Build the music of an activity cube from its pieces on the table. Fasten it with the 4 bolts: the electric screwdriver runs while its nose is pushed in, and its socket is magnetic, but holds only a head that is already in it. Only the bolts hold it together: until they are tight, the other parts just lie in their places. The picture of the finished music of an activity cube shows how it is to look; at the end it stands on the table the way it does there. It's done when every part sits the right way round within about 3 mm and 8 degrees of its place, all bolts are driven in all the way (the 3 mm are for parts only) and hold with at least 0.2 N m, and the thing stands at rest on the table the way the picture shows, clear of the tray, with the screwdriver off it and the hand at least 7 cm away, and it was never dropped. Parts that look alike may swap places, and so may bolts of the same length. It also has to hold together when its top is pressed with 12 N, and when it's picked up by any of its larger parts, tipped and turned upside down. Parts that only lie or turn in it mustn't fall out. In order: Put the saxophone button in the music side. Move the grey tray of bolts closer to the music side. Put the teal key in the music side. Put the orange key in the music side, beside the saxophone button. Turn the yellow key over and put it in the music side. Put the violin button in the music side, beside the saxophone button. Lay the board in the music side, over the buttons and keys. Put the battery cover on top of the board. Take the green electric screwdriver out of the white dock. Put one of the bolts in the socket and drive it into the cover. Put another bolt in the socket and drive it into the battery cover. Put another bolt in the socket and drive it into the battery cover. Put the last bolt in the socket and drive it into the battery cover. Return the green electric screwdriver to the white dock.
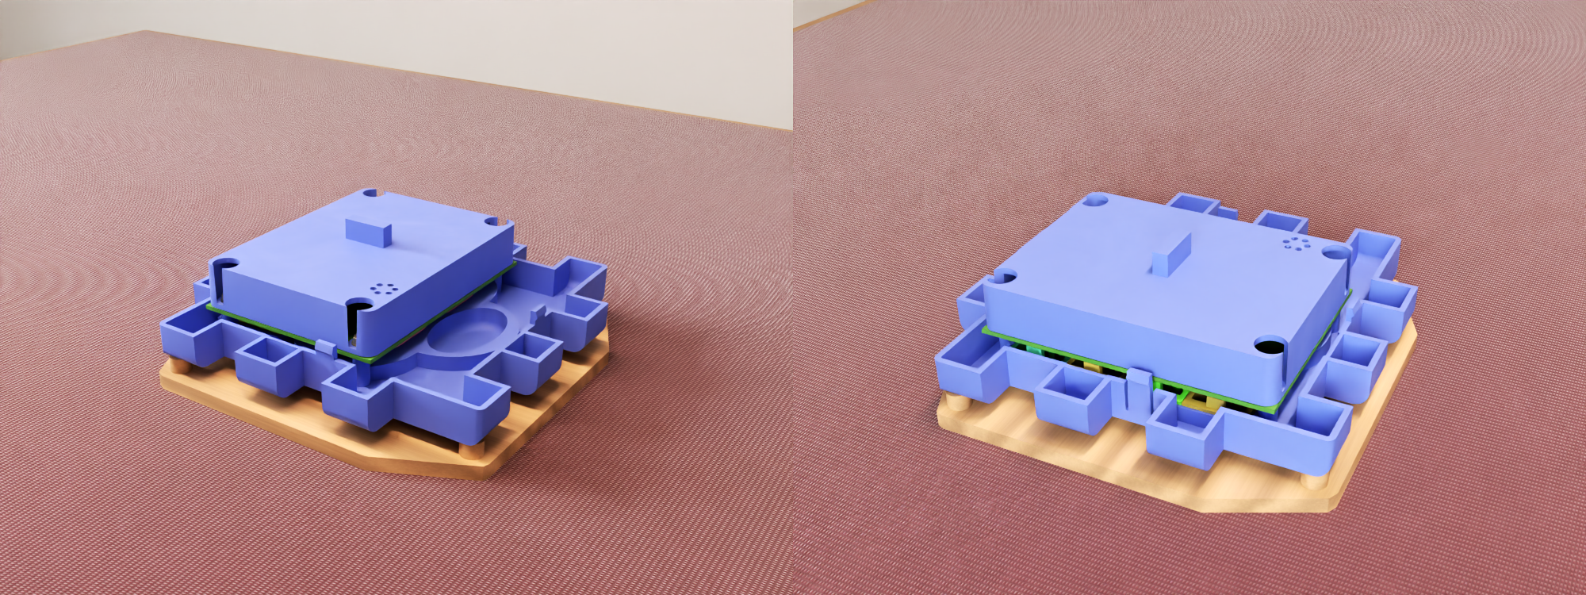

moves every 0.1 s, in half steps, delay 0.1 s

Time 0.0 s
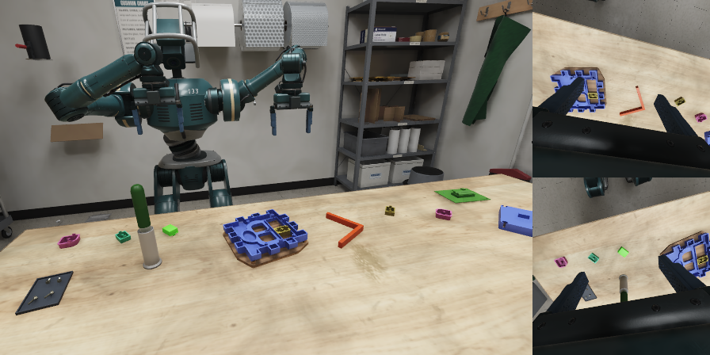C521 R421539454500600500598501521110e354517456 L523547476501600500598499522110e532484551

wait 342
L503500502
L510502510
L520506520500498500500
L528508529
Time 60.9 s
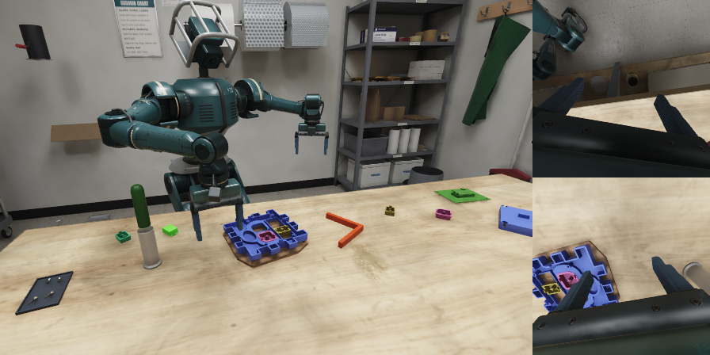C521 R470591391501600501408501460092e403531426 L550581531501600500599499483110e556543604

R418500430
R417500431500502500500
R415500437500502500500
R414500441
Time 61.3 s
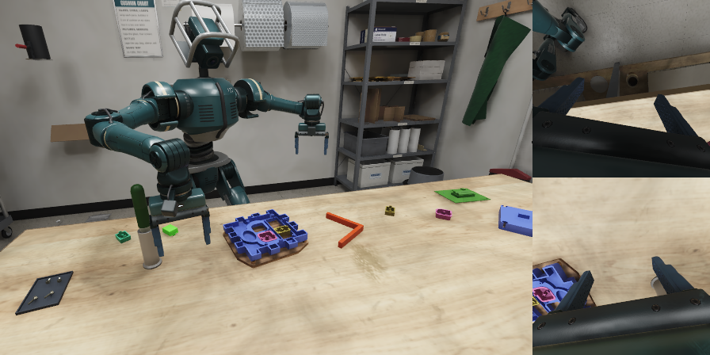C521 R452591377501600501408501461092e396531426 L550581531501600500599499483110e556543604

R414500451499502502500
R410502463
R405502480500502500500
R399500493500502500500
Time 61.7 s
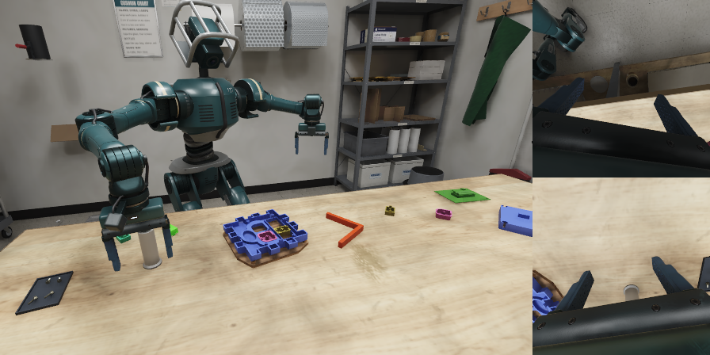C521 R433591366501600500408501462092e389531427 L550581531501600500599499483110e556543604

R395498505
R395498515500502500500
R395500518500504500500
R395500518
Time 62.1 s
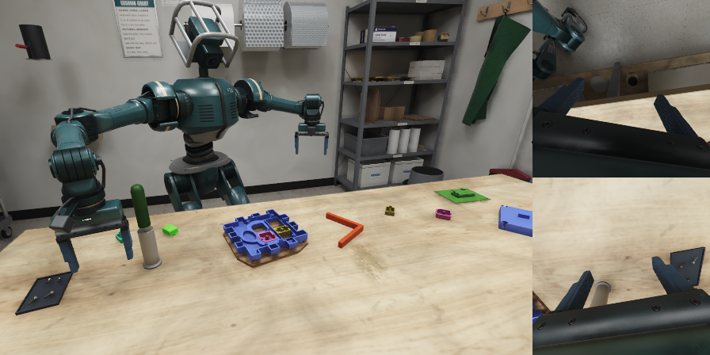C521 R412591367501600500407501463092e373530431 L550581531501600500599499483110e556543604

R398500518502502501500
R398500518
R402506516
R415516515500502500500
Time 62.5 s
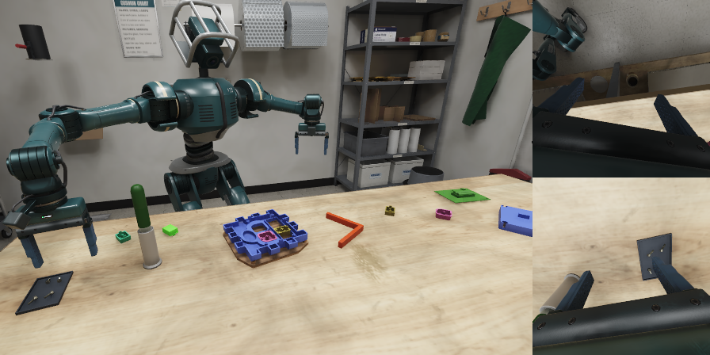C521 R390591371500600500406501465092e358528438 L550581531501600500599499483110e556543604

R429528514
R444540510
R461546505
R479548504
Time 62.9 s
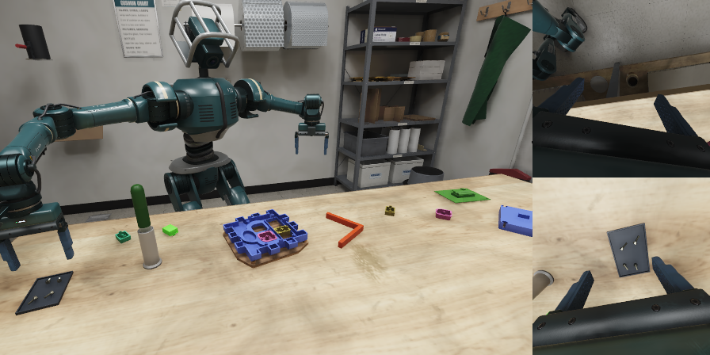C521 R374597374501600500406501466092e350528443 L550581531501600500599499483110e556543604

R492540504
R498528503
R500516500
hold
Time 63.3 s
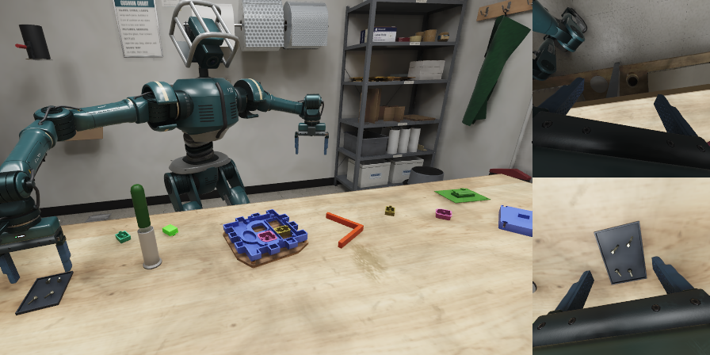C521 R371605374501600501406501466092e351529443 L550581531501600500599499483110e556543604

hold
hold
hold
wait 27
R500504500
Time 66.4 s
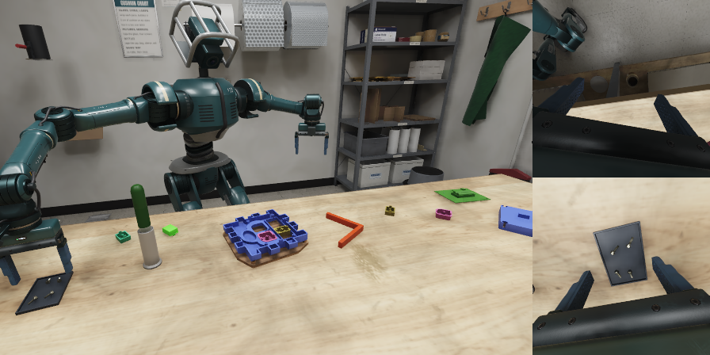C521 R371606374501600500406501466092e351529443 L550581531501600500599499483110e556543604

R498508499
R497516498
R496524499
R497532500500502503500
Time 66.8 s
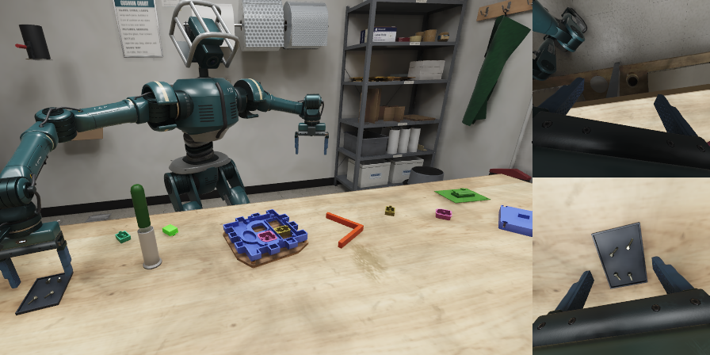C521 R371608374501600500406501466092e351530443 L550581531501600500599499483110e556543604

R498536499
R498530499
R497522500
R499514502
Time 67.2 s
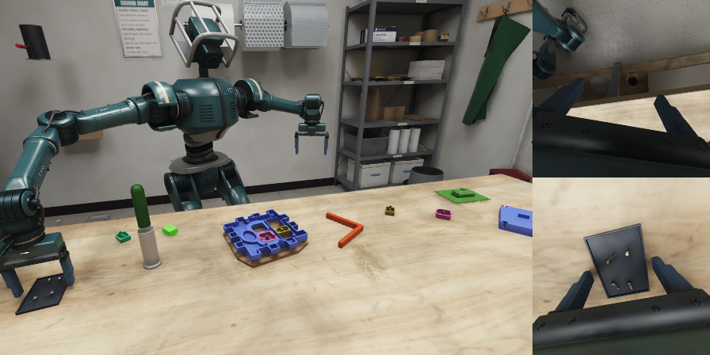C521 R370615374499600501406500466092e354532441 L550581531501600500599499483110e556543604

R500510500
hold
hold
R500500500500500500460
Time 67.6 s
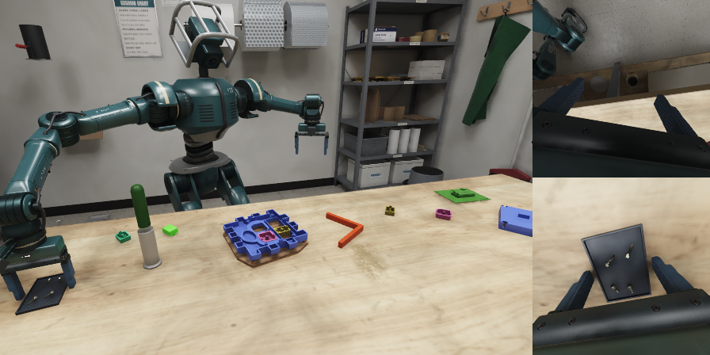C521 R370617374499600501406500466092e354533441 L550581531501600500599499483110e556543604

R500500500500500500460
R500500500500500500460
R500500500500500500460
R500500500500500500490
